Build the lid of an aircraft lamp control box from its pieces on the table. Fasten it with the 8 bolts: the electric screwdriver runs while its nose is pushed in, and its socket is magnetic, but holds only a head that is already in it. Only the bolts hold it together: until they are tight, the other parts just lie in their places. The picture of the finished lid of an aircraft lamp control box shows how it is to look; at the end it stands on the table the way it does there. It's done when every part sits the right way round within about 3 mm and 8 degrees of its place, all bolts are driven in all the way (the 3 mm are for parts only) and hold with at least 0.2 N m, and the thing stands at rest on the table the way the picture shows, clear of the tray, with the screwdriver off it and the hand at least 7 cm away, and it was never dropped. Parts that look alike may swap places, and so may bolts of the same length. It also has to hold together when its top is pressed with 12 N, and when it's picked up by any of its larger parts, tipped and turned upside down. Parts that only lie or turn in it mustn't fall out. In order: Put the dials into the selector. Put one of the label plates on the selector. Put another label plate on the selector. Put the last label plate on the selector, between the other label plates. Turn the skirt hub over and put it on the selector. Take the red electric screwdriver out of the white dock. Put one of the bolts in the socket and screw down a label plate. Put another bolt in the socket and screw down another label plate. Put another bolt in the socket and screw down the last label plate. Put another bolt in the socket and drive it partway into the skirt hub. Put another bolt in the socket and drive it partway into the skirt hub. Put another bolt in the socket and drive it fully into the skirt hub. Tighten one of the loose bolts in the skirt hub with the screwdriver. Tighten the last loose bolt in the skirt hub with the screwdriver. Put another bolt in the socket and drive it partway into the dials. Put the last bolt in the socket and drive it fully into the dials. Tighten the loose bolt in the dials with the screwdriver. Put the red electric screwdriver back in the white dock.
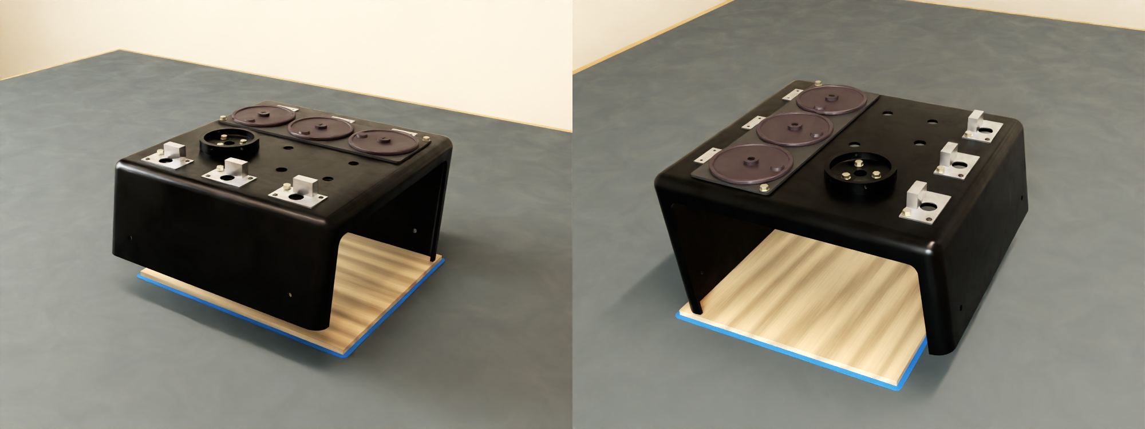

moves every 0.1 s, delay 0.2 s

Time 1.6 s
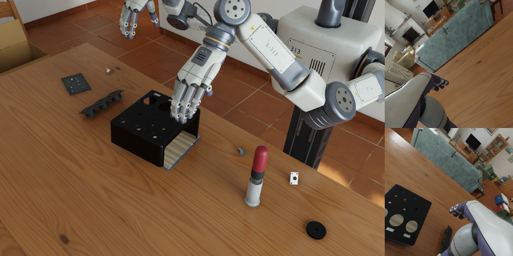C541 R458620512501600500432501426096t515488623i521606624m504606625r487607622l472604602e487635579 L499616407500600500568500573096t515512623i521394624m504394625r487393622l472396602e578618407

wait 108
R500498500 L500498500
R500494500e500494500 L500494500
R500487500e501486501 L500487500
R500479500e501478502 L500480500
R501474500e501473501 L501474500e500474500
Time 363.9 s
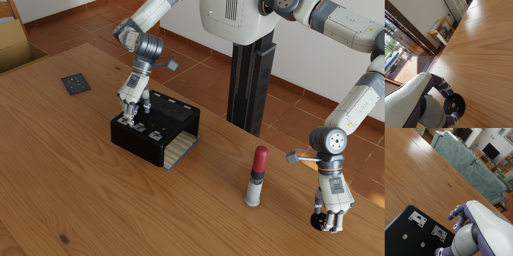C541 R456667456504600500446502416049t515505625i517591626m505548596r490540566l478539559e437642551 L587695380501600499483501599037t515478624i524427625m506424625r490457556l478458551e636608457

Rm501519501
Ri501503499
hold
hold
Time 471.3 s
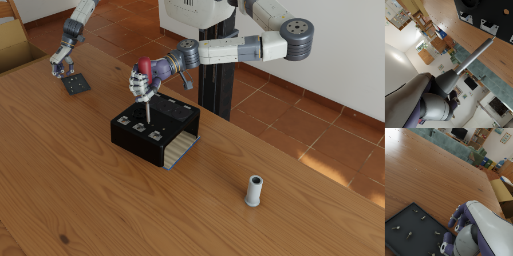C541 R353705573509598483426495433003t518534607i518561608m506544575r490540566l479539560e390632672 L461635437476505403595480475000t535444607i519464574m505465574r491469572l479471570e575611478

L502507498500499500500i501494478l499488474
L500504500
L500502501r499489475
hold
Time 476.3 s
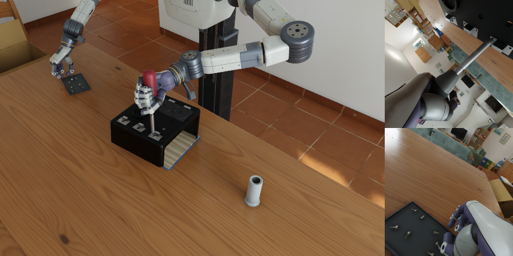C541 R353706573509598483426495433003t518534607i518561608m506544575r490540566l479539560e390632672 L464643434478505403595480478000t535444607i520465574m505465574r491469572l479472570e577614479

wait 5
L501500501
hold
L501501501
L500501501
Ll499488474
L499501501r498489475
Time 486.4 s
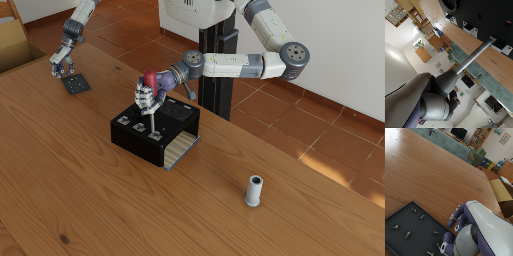C541 R353705573509598483426495433003t518534607i518561608m506544575r490540566l479539560e390632672 L464643434478505403595480478000t535443606i520465574m505465574r491470572l479472570e578635487

L498500502
hold
L497501500l499488474
hold
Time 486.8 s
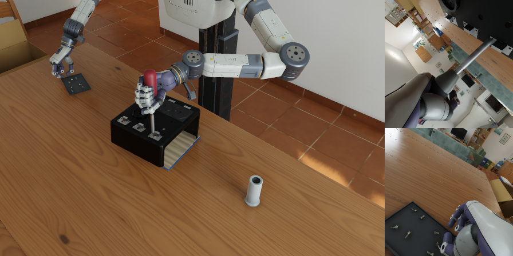C541 R353705573509598483426495433003t518534607i518561608m506544575r490540566l479539560e390632672 L464642434478505402595480478000t535443606i520465574m505465574r491469572l479472570e578635487

L499500499
L500500498
L501500498
L502500498
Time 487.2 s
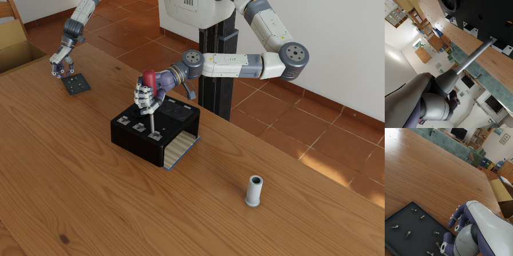C541 R353705573509598483426495433003t518534607i518561608m506544575r490540566l479539560e390632672 L463643434478505403595479477000t535443607i520465573m505465574r491469572l479472570e577635487

L503499500
L503499501
L501499502l498488474
L500500503
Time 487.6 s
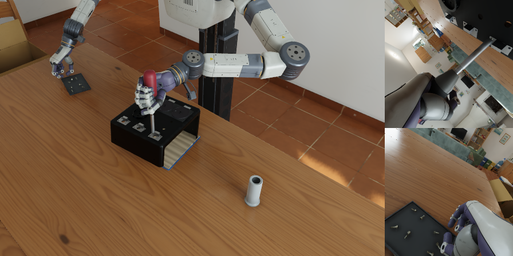C541 R353706573509598483426495433003t518534607i518561608m506544575r490540566l479539560e390632672 L464643434478506403595480478000t535443606i520466573m505465574r491469572l479472570e578634487

L498500504
L497500503
L496500502i500492479m501492476r500489475
L496500500
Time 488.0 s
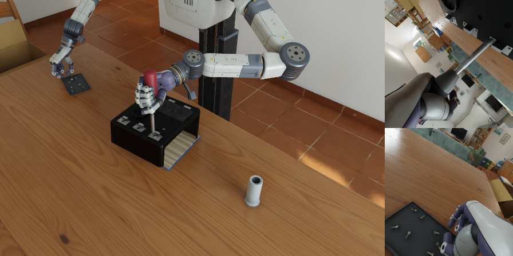C541 R353705573509598483426495433003t518534607i518561608m506544575r490540566l479539560e390632672 L464642434478505402595480478000t535443607i520466573m505465574r491469572l479472570e578635487

L497500498
L499501497
L501500497
L503500497i500492480r499489475
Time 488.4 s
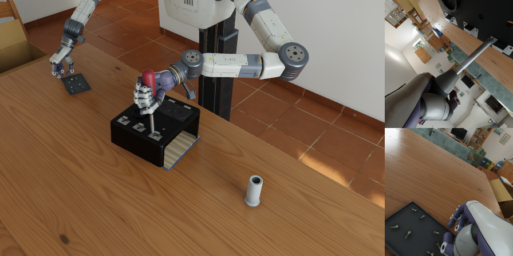C541 R353705573509598483426495433003t518534607i518561608m506544575r490540566l479539560e390632672 L463643434478505403595479477000t535443607i520466573m506465574r491469572l479472570e577635487

L503499499
L503499501l499488474
L502499502
hold
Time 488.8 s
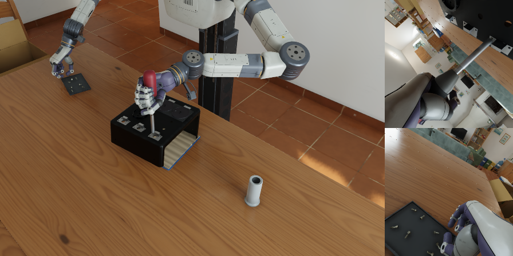C541 R353706573509598483426495433003t518534607i518561608m506544575r490540566l479539560e390632672 L464643433478506403595480477000t535443606i519466573m506465574r491469572l479472570e578634487

Lm500492476
L500500500
Lt498487493
Ll498488474
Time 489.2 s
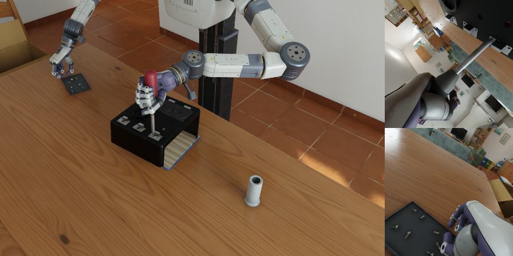C541 R353705573509598483426495433003t518534607i518561608m506544575r490540566l479539560e390632672 L464643434478505402596481478000t535443606i519466573m506465574r491469572l479472570e578635487

hold
Li501492480e498517508
Lr498489475
Lt499487493
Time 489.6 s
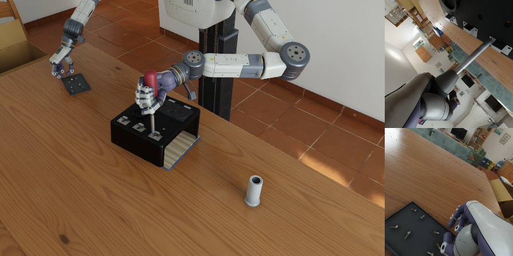C541 R353705573509598483426495433003t518534607i518561608m506544575r490540566l479539560e390632672 L464643434478505402596481478000t534443607i519466573m505465574r491469572l479472570e578635487

hold
Lt500487493
Li500492481r499489475
hold
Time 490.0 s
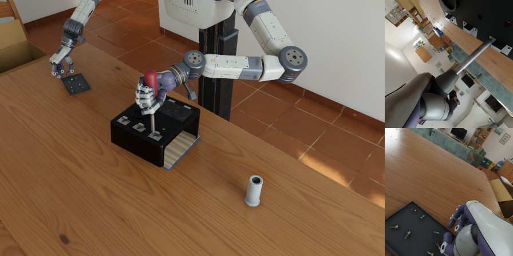C541 R353705573509598483426495433003t518534607i518561608m506544575r490540566l479539560e390632672 L464643434478505403596481478000t534443607i520466573m505465574r491469572l479472570e578639489

hold
Lt499486492
L500501500
L499503500
L499504500
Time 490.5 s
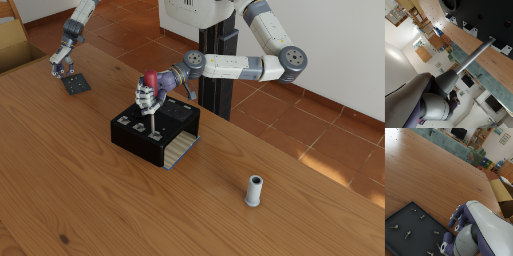C541 R353705573509598483426495433003t518534607i518561608m506544575r490540566l479539560e390632672 L464643434478505403596481478000t535443607i519466573m505465574r491469572l479472570e578639489

L499505500
hold
L499505500
hold
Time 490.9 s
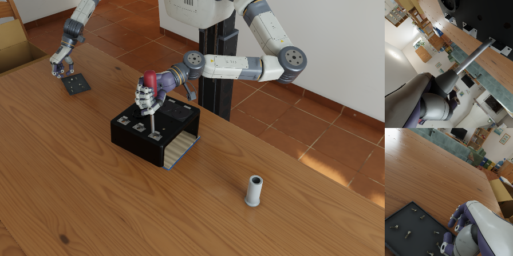C541 R353705573509598483426495433003t518534607i518561608m506544575r490540566l479539560e390632672 L464643434478506403595480478000t535443607i519466573m505465574r491469572l479472570e577640489

L500505500
Ll499488474
Lr500489475
L500505500
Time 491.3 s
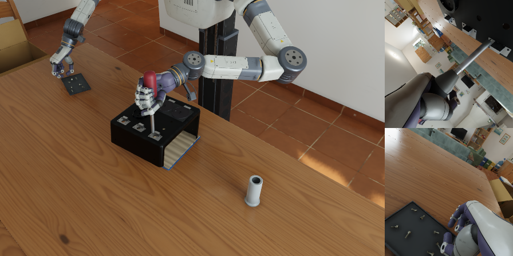C541 R353705573509598483426495433003t518534607i518561608m506544575r490540566l479539560e390632672 L464644434478506403595480477000t535443607i519466573m505465574r491469572l479472570e577640489

Lt500486492
L500506500i501491481
hold
hold
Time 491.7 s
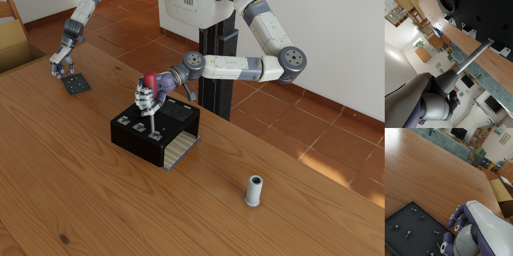C541 R353705573509598483426495433003t518534607i518561608m506544575r490540566l479539560e390632672 L464644434478506403595480478000t535443607i519466573m505465574r491469572l479472570e577640490

Li501491482r499489475
L500506501
hold
hold
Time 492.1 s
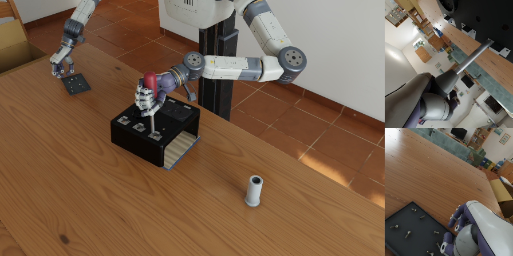C541 R353705573509598483426495433003t518534607i518561608m506544575r490540566l479539560e390632672 L464644433478506403595480478000t535443606i520466573m505465574r491469572l479472570e577640490

hold
hold
hold
L500506500l498488474
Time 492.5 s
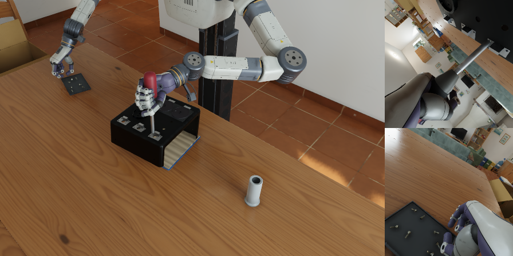C541 R353705573509598483426495433003t518534607i518561608m506544575r490540566l479539560e390632672 L464644434478506403595480478000t535443606i520465574m505465574r491469572l479472570e577640490

Lt499486492
hold
hold
Li501492481
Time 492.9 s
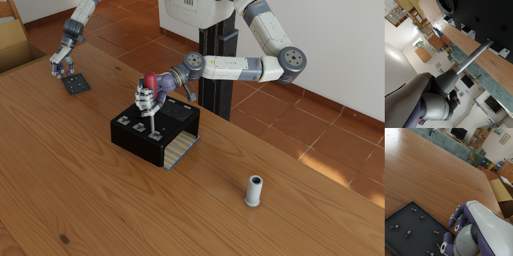C541 R353705573509598483426495433003t518534607i518561608m506544575r490540566l479539560e390632672 L464644434478506403595480478000t535443606i520465574m505465574r491470572l479472570e577640490

L500506501
hold
hold
hold
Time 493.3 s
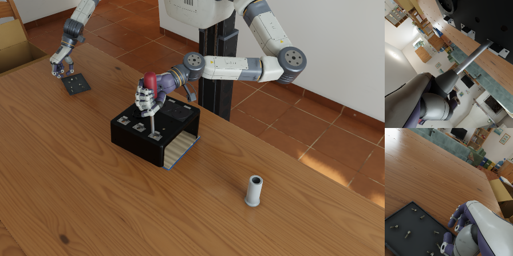C541 R353705573509598483426495433003t518534607i518561608m506544575r490540566l479539560e390632672 L464644434478506403595480478000t535443606i520465574m505465574r491470572l479472570e577640490

L500506500t498486492
Li500492480
hold
L500506500l499487474
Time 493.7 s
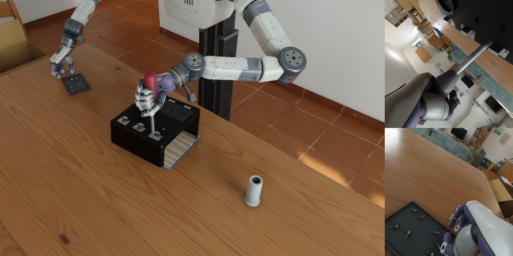C541 R353705573509598483426495433003t518534607i518561608m506544575r490540566l479539560e390632672 L464645434478506403595480478000t535443606i520465574m505465574r491470572l479472570e577640490

hold
hold
Lt500487492
L500506501i501492480
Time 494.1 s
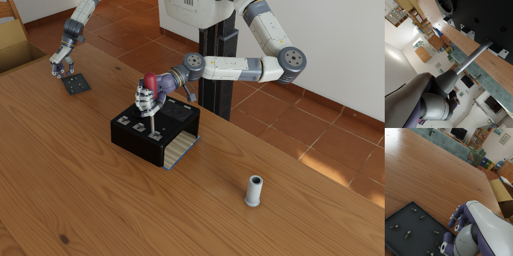C541 R353705573509598483426495433003t518534607i518561608m506544575r490540566l479539560e390632672 L464645434478506403595480478000t534443606i519465574m505465574r491470572l479472570e577640490

hold
hold
hold
Ll498488474
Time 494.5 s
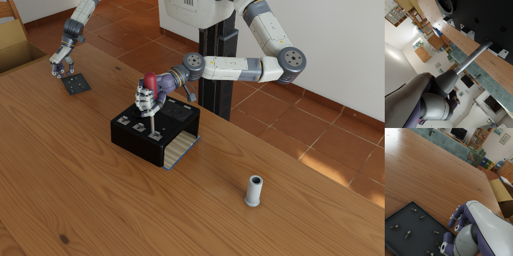C541 R353705573509598483426495433003t518534607i518561608m506544575r490540566l479539560e390632672 L464645434479506403595480478000t535442606i519465573m505465574r491470572l479472570e577641490

Lt499487493e498513507
hold
hold
L500504500r498489475
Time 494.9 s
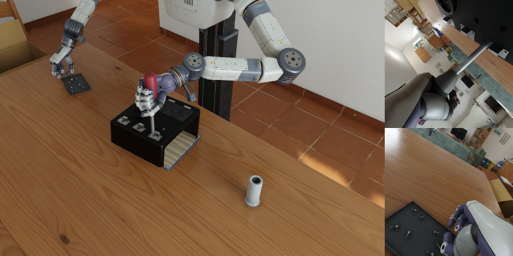C541 R353705573509598483426495433003t518534607i518561608m506544575r490540566l479539560e390632672 L464645434478506403595480478000t535442606i520466573m505465574r491470572l479472570e577642490

L500500500
L500497500t499487493
L500496500
L500496500r499489475
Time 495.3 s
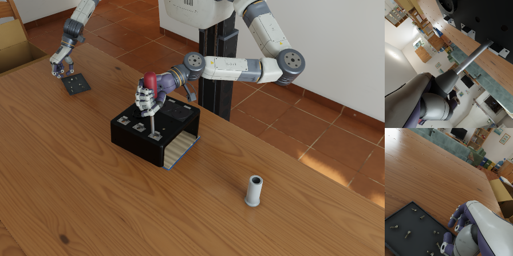C541 R353705573509598483426495433003t518534607i518561608m506544575r490540566l479539560e390632672 L464644433478506403595480478000t535443606i520466573m505465574r491470572l479472570e577643491

L500494500
L500493501
L500492502l499487474
L499495503
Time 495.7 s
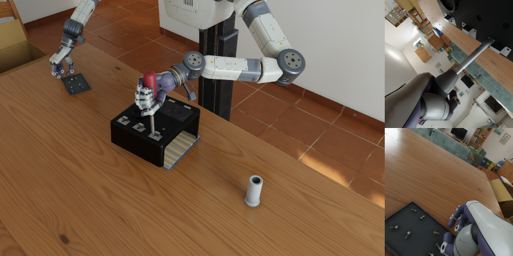C541 R353705573509598483426495433003t518534607i518561608m506544575r490540566l479539560e390632672 L464643433478505403595480478000t535443606i520466573m505465574r491470572l479472570e577642491

L498497503
L498498503
hold
Ll498488474
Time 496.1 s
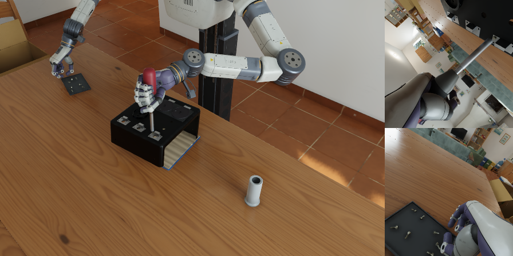C541 R353705573509598483426495433003t518534607i518561608m506544575r490540566l479539560e390632672 L463641434478505403595480478000t535443606i520466573m505465574r491470572l479472570e576642490

L500499501t499487493
hold
Lr499489475
hold
hold
hold
hold
hold
hold
Li500491481
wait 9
Lr500489475
hold
hold
hold
hold
Lr499489475
Li501491482
hold
Lm500492476
hold
hold
Ll499487474
hold
hold
hold
Lr498489475
Ll498488474
hold
hold
Lt498486492
hold
hold
hold
Lr499489475
hold
hold
hold
Lt499487492
hold
hold
hold
hold
Lt500487494
Li500491482
hold
Lr500489475
hold
hold
Lt498486492
hold
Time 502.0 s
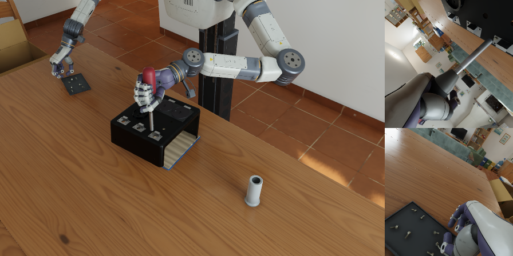C541 R353705573509598483426495433003t518534607i518561608m506544575r490540566l479539560e390632672 L463641435478505403595480478000t535443607i520465574m505465574r491470572l479472570e576642490

Lr499489475
Lt499486492i501492481
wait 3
Lt499486492
hold
hold
R501501500
R502503498 Lt498486491r498489475
R504507496
R506511494500501500500
R506513494
R504512496499501501500 Lt499487493
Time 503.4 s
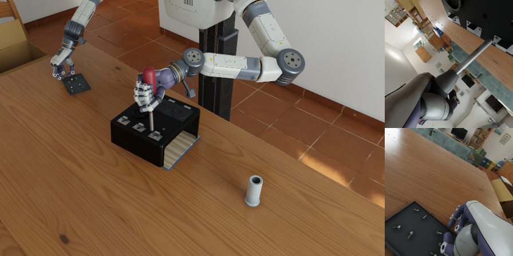C541 R354707572509598483426495433003t518534607i518561608m506544575r490540566l479539560e390633672 L463641435478505403595480478000t534442605i519465574m505465574r491470572l479472570e576642490

R501509499
R501505500 Li501492480
R500502500 Lr499489475
Lt499487493
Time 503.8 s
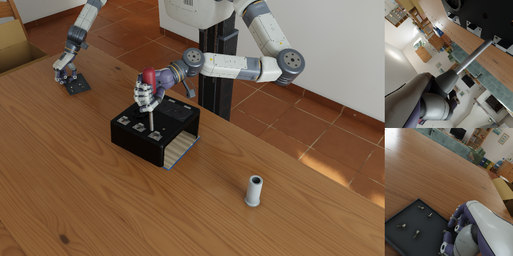C541 R356712570508598482425494434003t518534607i518560608m506544575r490540566l479539560e391638670 L463641435478505403595480478000t535442606i519465574m505465574r491470572l479472570e576642490

hold
hold
hold
hold
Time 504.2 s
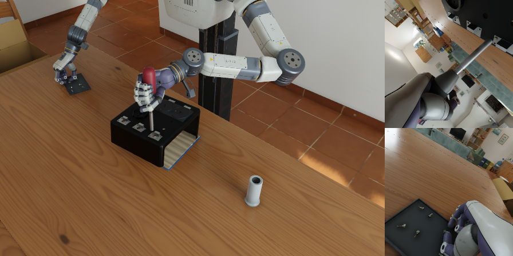C541 R356712570508598482425494434003t518534607i518560608m506544575r490540566l479539560e391638670 L463641435478505403595480478000t535443606i520466573m505465574r491470572l479472570e576642490

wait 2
R500502500
R500503500
hold
R500503501i499500501
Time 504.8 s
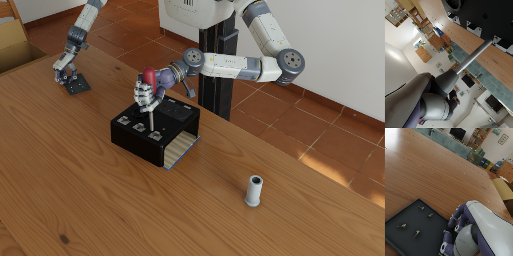C541 R355712570508598482425494434003t518534607i518560607m506544575r490540566l479539560e391638670 L463641435478505403595480478000t535443606i520466573m505465574r491470572l479472570e576642490

R500504501 Li500491481
hold
hold
hold
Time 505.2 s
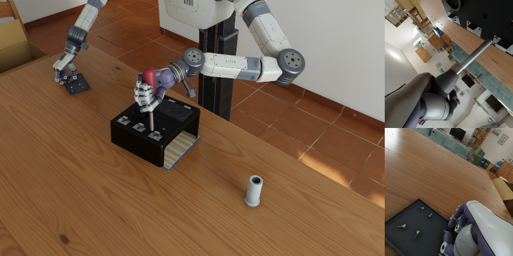C541 R355712570508598482425494434003t518534606i518560607m506544575r490540566l479539560e392638670 L463641435478505403595480478000t535443606i519466573m505465574r491470572l479472570e576642490

Ri499501502 Lr500489475
Rt500504500i500496501
hold
R500505501t500504500i501495500 Ll499487474
Ri501496500
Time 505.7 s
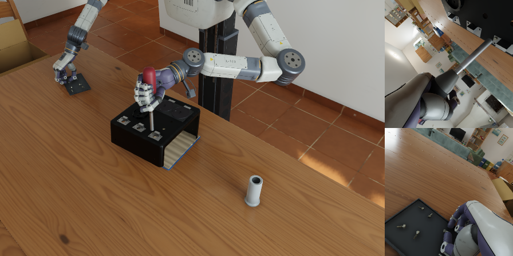C541 R355712570508598482425493434000t518536606i518558608m506544575r490540566l479539560e392638670 L463641435478505403595480478000t535443606i519466573m505465574r491470572l479472570e576642490

Ri501496500 Lr499489475
Rt500497500i500501500 Lt500487493
Rt500500499i500498499m500500498r500500498l500500499
Rt500501499i500498499m500500497r500500497l500500497 Ll498488474
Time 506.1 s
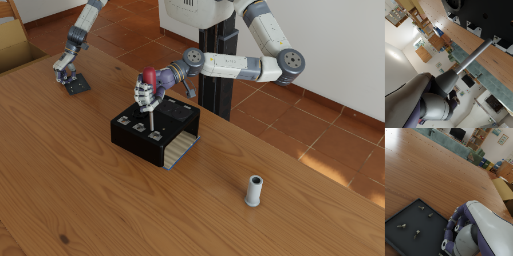C541 R355712570508598482425494434000t518539606i520553607m506544575r490540566l479539560e392638670 L463641435478505403595480478000t535443606i519466573m505465574r491470572l479472570e576642490

Rm500500497 Lt499487493
Ri500498500m500500497r500500497
Rm500500497r500500497l500500498 Li501491482
Rm500500497l500501498
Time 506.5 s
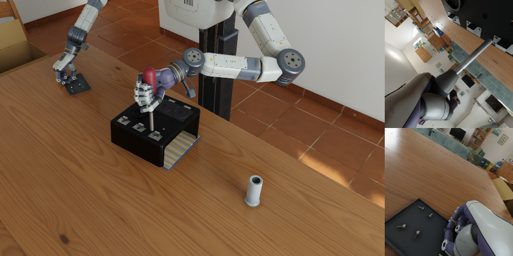C541 R355712570508598482425494434000t518538605i519552606m506544572r490540563l479539557e392638670 L463641435478505403595480478000t535443607i519466573m505465574r491470572l479472570e576642490

Rm500500497r500501497l500501498
Rm500500497l500501498e512517501 Lt498487493
Lr498489475
Rr500501499
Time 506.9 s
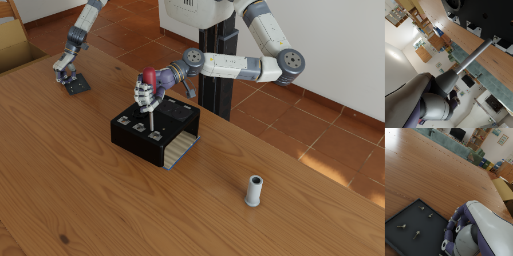C541 R355712570508598482425494434000t518538605i519552607m506544568r490541560l478540555e392638670 L463641435478505403595480478000t535443607i520466573m505465574r491470572l479472570e576642490

R500503502t500504499i500497499m500500499r500501499l500500499
R500501501t500504498m500501498r500501498l500501498
R500498502i501496498m500501497r500501498
R500494501t501505498r500501498
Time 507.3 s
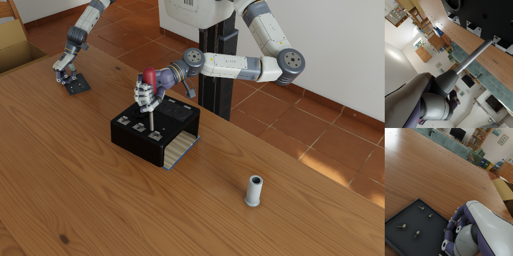C541 R355712570508598482425494434000t518538606i519552607m506544566r490542559l478541553e395642670 L463641435478505403595480478000t535443607i520466573m505465574r491470572l479472570e576642490

R500488500 Lt499486492
R500484500m500500499l500500499
R501484501r500500499 Lr499489475
R501487501i500496499
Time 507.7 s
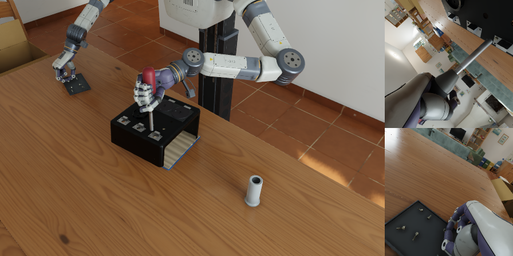C541 R355709570508598482425494434000t518540606i520551606m506545563r490543557l478542552e394641671 L463641435478505403595480478000t535443607i520466573m505465574r491470572l479472570e576642490

R500501500
Rt500504498
hold
Ri501496498
